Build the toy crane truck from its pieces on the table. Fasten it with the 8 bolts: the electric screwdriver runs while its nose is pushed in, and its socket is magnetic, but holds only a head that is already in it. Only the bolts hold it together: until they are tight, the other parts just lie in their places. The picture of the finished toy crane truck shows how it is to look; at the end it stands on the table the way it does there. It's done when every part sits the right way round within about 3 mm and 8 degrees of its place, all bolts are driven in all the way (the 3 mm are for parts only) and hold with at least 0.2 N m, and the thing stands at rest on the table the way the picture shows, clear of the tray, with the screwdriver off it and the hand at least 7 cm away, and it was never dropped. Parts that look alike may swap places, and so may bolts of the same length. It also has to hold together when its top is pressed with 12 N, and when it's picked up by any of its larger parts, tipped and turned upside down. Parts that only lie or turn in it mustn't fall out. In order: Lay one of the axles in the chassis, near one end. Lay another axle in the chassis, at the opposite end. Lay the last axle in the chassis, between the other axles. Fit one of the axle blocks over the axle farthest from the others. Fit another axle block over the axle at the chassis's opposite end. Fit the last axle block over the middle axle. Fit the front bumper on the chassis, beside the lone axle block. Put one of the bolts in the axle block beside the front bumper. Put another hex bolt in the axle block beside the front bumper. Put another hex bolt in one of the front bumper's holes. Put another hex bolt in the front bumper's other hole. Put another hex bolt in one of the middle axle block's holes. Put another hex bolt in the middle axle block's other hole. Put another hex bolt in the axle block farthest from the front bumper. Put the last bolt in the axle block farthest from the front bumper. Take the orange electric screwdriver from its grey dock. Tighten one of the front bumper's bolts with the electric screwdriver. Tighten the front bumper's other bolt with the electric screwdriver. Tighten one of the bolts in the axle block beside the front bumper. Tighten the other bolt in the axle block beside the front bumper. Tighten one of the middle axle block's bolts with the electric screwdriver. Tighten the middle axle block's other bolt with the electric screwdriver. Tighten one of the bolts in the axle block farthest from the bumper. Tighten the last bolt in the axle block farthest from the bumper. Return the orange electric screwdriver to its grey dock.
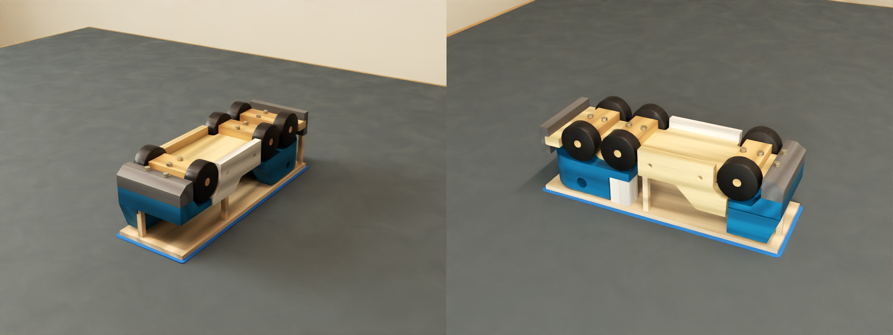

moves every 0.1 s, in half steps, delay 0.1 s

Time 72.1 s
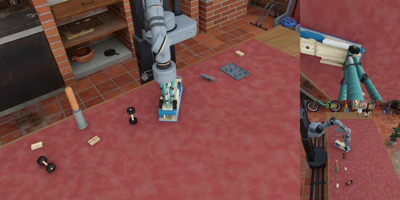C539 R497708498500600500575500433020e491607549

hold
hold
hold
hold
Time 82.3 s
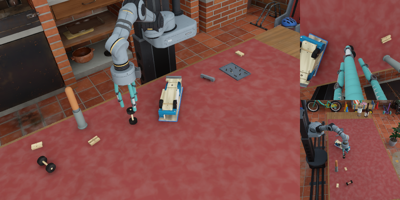C539 R454700489501600500447501415063e470614545

hold
hold
hold
hold
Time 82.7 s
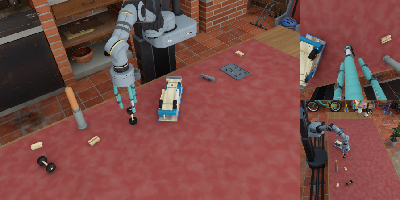C539 R453701489500600500447500415063e470615544

hold
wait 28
R502504498506486508500
R506508496514464518500
R514512494522452524500
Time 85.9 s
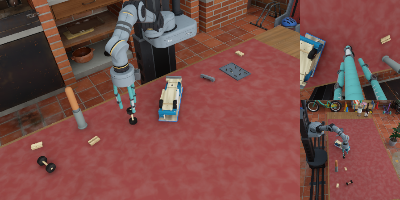C539 R453701489498600502451500413063e470616543

R514514494526448526500
R510516496526452524500
R506518498522462518500
R504522500514478510500
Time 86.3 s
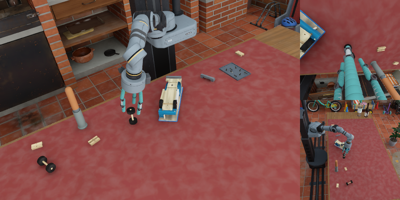C539 R456704488477596514485511402063e481626535

R502524502
R500520500
R500516500
R502510500
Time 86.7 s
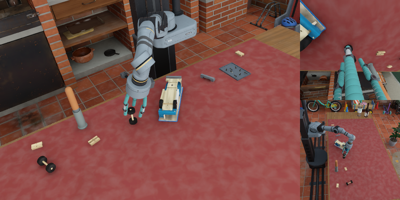C539 R456708488471594518494517402063e484631532

R502504500500500500482
hold
hold
hold
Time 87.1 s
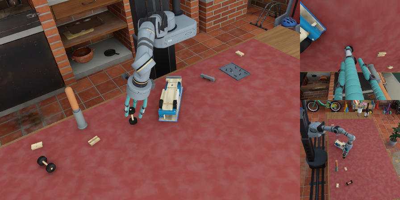C539 R457710488471594518494517402053e484632532

hold
hold
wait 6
R500500498498500498500
R500494498492500490500
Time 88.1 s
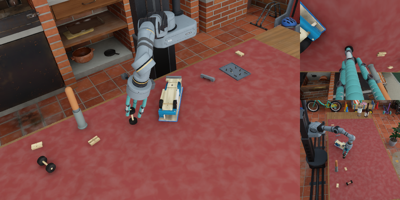C539 R457710488471594518494517402047e484632532

R498490498488500480500
R498488500484500474500
R502490500480500470500
R504492498480500468500e442460542
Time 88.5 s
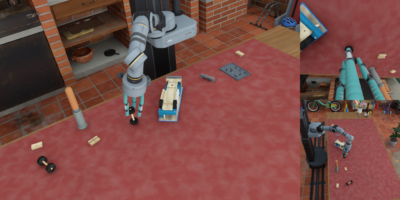C539 R456708488483598510496510401047e478624537

R502494498480500468500
R500498500480500468500
R502498500482500468500
R502500500482500468500
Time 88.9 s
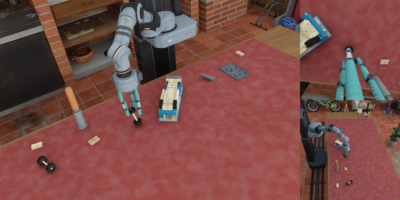C539 R457707487506600495496496400047e466617545

R498504500480500470500
R492506502480500470500
R486510508482500470500
R476520514486500476500
